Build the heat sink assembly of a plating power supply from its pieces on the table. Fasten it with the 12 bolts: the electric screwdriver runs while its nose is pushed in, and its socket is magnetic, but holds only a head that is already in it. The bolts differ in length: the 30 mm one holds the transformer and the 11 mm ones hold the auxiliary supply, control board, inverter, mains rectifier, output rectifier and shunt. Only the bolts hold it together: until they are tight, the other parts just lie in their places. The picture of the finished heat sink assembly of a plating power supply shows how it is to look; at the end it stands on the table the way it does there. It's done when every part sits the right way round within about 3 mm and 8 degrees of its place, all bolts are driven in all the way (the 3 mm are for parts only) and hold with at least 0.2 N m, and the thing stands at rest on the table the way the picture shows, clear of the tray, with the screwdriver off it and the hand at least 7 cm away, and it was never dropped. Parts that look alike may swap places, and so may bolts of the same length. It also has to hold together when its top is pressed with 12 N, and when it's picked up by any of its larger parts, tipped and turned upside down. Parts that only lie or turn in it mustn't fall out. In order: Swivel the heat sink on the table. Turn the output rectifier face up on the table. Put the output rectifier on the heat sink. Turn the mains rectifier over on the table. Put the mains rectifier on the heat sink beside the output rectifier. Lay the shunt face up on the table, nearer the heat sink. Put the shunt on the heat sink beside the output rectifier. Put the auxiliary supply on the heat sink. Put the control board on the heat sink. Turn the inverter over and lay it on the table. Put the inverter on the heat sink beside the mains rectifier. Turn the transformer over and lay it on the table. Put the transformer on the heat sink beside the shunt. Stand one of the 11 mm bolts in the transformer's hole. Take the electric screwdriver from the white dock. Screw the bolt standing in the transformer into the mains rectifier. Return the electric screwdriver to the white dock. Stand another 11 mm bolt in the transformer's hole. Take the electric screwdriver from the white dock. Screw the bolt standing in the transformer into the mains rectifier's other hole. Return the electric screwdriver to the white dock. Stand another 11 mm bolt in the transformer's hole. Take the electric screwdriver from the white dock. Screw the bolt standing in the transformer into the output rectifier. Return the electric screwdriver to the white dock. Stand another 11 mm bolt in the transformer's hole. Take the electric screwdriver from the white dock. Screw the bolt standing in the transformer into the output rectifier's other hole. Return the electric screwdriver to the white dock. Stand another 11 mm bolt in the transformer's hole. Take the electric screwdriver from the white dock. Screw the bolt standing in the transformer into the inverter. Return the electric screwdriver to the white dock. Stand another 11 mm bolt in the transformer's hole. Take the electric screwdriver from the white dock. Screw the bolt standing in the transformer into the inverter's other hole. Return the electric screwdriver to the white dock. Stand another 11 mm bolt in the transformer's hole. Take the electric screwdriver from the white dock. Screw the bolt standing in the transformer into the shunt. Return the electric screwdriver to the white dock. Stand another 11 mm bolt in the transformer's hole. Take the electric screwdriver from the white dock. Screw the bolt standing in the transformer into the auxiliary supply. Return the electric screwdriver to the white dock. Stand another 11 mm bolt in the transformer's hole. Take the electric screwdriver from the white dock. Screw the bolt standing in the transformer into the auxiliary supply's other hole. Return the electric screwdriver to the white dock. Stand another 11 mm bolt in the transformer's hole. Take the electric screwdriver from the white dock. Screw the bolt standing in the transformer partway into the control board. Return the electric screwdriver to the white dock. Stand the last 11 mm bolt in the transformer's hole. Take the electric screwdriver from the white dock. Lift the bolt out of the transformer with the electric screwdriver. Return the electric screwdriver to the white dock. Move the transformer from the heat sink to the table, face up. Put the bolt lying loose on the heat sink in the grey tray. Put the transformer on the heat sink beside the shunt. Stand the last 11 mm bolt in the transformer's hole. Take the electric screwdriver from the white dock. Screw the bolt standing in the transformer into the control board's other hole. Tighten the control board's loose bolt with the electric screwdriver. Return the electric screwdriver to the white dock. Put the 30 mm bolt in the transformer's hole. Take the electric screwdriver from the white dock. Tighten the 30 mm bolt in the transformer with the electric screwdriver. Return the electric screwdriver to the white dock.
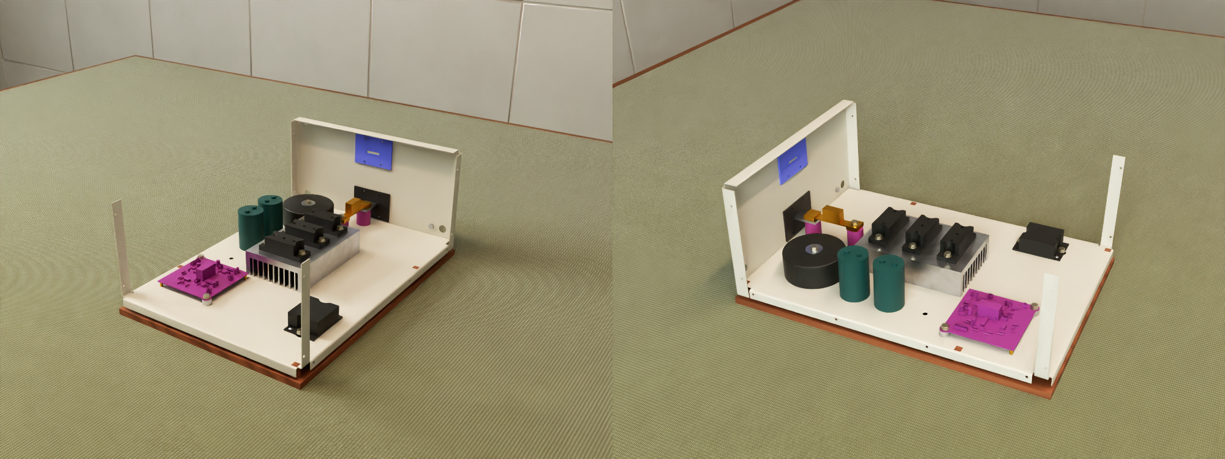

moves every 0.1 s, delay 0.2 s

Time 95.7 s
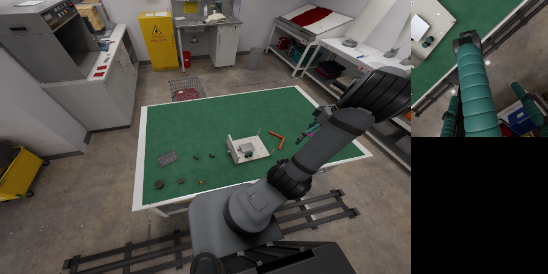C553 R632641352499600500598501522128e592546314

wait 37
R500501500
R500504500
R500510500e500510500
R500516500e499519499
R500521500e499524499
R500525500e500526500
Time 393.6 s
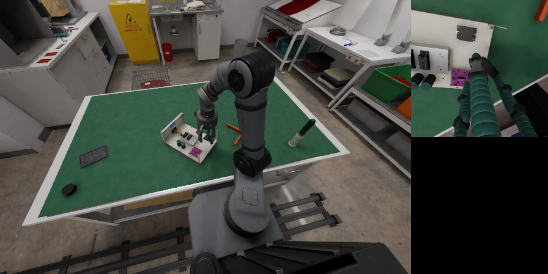C553 R504658368500600500595500533055e529544333

hold
B500506500
B500517500
B500529500
B500539500
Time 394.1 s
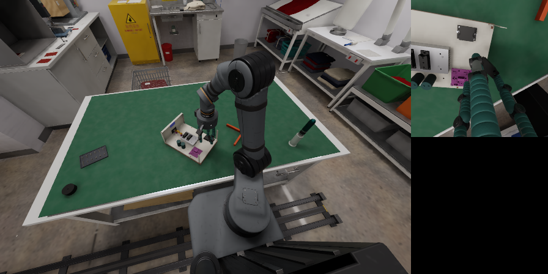C553 R504658368499600500595501533055e528544333

B500547500
B500554500
B501560500
B501564500
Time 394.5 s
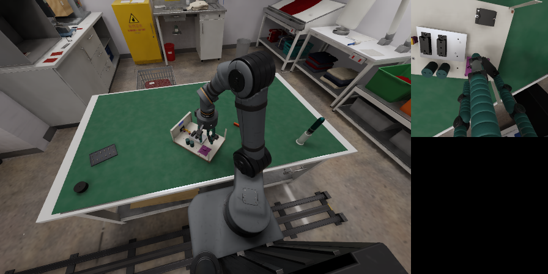C553 R504658368500600500595501533055e528544333

B500565500
B500565499
B500563499
B500559500
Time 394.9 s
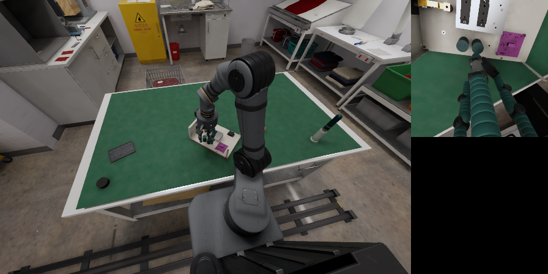C553 R504658368500600500594500533055e529544333

B501553500
B501546500
B500537500
B500527500
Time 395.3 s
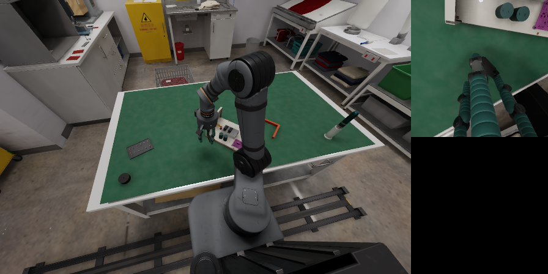C553 R504658368500600500595500533055e529544333

B500517500
hold
hold
hold
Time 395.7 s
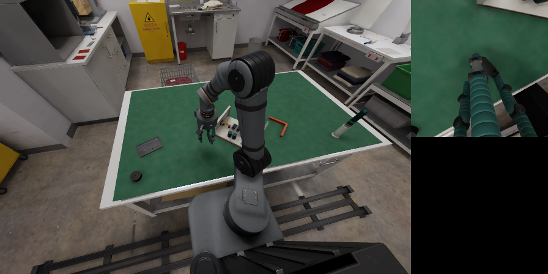C553 R504658368500600500595500533055e529544333

hold
hold
hold
hold
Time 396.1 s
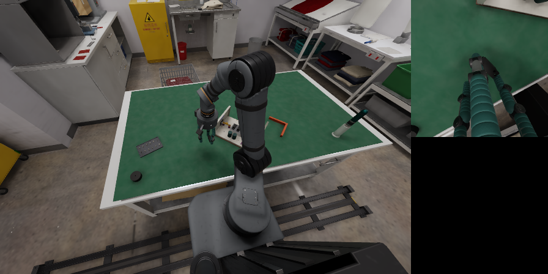C553 R504658368500600500595501533055e529544333

hold
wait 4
R497501500500501500500
R492503500500503501500
R484507501500506502500
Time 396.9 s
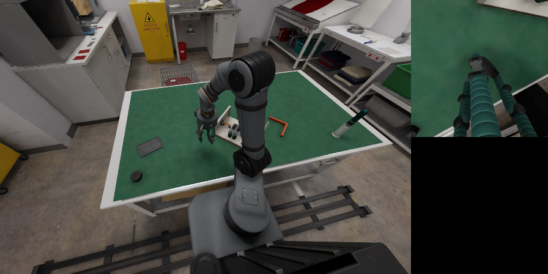C553 R504658368500600500595500533055e529544333

R474511502500509504500
R466514501499511509500
R462514500499511518500
R466511501500510524500e517510509
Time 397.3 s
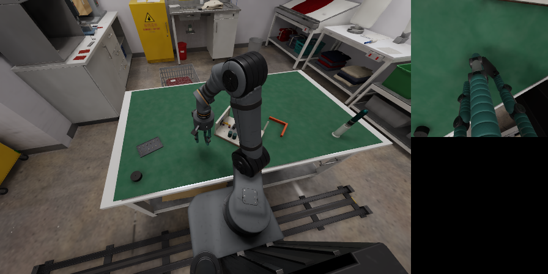C553 R497661369497600499597503524055e524545336

R476507503499508525500e531516506
R482505503499506525500
R481504502499505526500
R478504501498505528500e532536498
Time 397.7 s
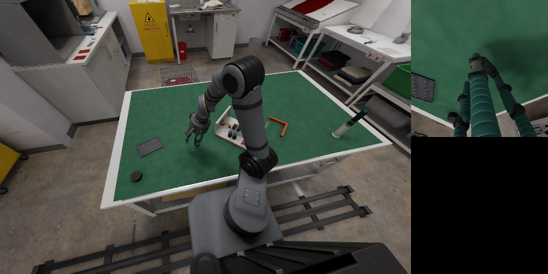C553 R483667369469595500595531509055e528550340

R477504501498504531500
R475504502499503534500
R472504503499503538500
R474506503500503537500e507571515
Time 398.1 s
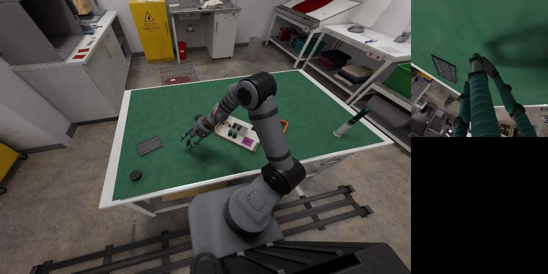C553 R473667369435576501576565501055e540562340

R479507504500502531500
R486508502500501523500
R493509501500501514500e499540504
R498509501501501507500
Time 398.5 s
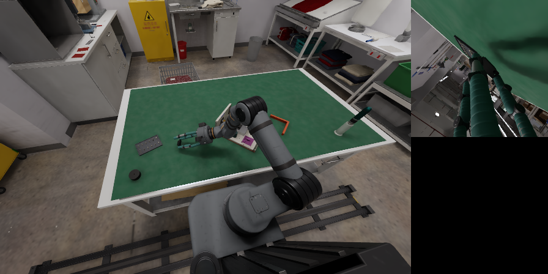C553 R462667370406535503535594499055e542587347

R500506500
R500504500
hold
hold
